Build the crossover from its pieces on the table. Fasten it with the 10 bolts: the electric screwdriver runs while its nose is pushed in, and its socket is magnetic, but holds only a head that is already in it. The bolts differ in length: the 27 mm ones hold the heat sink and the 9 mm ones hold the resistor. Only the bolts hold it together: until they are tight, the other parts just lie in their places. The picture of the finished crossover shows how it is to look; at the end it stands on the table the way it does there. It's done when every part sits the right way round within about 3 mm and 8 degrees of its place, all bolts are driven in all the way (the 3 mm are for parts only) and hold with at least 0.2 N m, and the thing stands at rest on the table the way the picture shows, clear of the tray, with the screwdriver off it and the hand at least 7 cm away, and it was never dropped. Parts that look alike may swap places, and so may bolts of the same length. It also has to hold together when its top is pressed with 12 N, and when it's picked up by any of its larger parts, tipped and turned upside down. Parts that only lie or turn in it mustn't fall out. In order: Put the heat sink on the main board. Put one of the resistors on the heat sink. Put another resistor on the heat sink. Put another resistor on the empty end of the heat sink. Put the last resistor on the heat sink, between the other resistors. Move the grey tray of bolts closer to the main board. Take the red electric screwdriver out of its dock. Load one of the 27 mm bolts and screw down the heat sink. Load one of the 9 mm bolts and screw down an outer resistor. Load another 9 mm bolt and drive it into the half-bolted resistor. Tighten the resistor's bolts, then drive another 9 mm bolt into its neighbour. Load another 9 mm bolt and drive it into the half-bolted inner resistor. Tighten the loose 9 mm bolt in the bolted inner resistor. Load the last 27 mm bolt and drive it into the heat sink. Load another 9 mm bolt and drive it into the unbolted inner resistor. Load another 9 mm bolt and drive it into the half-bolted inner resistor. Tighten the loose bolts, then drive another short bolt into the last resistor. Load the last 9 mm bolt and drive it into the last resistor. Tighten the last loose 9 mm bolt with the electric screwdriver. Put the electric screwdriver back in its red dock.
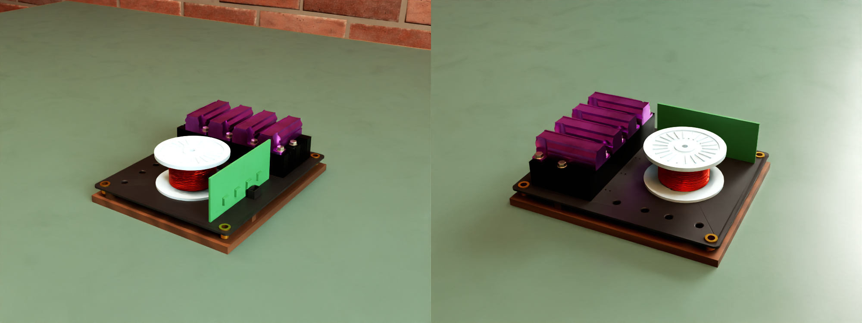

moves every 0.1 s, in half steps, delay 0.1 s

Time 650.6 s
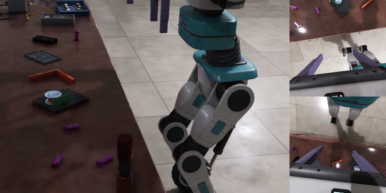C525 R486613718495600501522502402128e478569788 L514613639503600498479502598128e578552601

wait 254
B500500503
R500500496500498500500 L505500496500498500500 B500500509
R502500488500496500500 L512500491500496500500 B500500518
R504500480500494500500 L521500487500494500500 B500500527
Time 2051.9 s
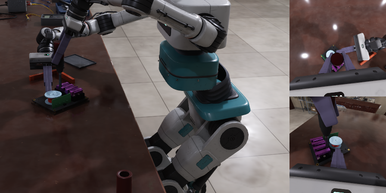C525 R417682643519556420403499477000e459648753 L424651648460591489477502597037e495582595

hold
hold
hold
hold
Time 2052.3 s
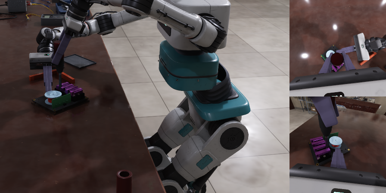C525 R417682643519556420403499477000e459648753 L424651648460591489477502597037e495582595

hold
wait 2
L500512500
L498508499
L498502499
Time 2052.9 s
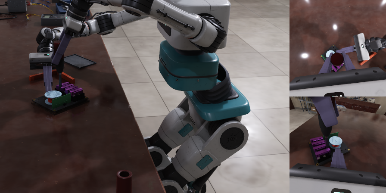C525 R417682643519556420403499477000e459648753 L424651648460591489477502597037e495582595

L498500499
L500500500
hold
hold
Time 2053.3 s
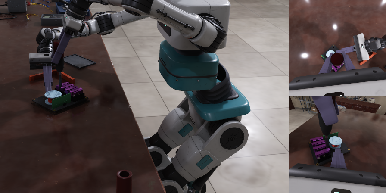C525 R417682643519556420403499477000e459648753 L424650648460591489477502597037e495582595

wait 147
L500498500
L500488500
L501468498
L503440495501498498500
R500500504 L512436475502490496500
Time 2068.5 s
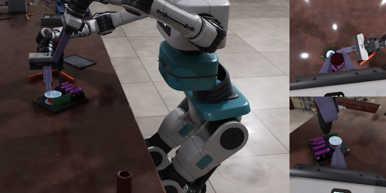C525 R417682643519556420403499477000e459648753 L424646648461591489477502597037e497580595

R500494509 L525442446505478496500
R496480520500500500540 L536452417506470494500e545480459
R491464536 L543462405506468494500
R487456557 L546472404504468493500
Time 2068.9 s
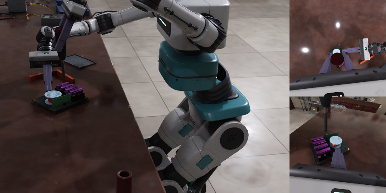C525 R417681645519557420403499477000e459647755 L428635637465593487464499593037e503577589

R486454575 L546478404504470493500
R485454585 L546482404503470495500e548500454
R483452589 L545486402501470494500
R482446586 L546488400501470494500
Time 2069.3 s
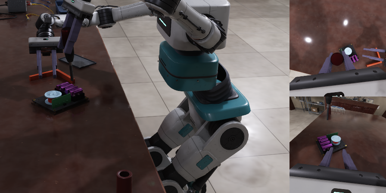C525 R413669663518557420403499477040e460642769 L440629613473595483441498580037e517577575

R482442582 L545490402501470494500
R489444549 L545488402500470496500e548510467
R503458495 L543488401500470496500
R509474464 L541490401499470497500
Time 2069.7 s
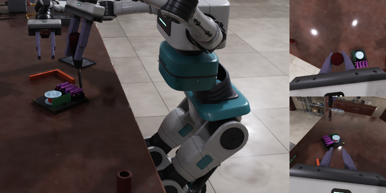C525 R410659677518556420403499477040e461637774 L448627594481596479426499567037e525579568

R508490465 L541490401499470497500
R503498481 L542490402499470497500e539512478
L545488402497470496500
L547488403497472496500
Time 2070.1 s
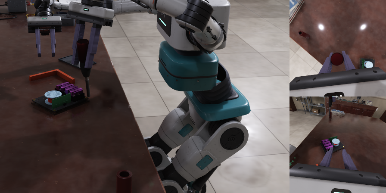C525 R412655670519557420403499477040e460636771 L459625570489596476411501545037e537584561

L543492405496472498500
L542494407496470498500
L542490407496470498500e523508492
L543490405494470499500
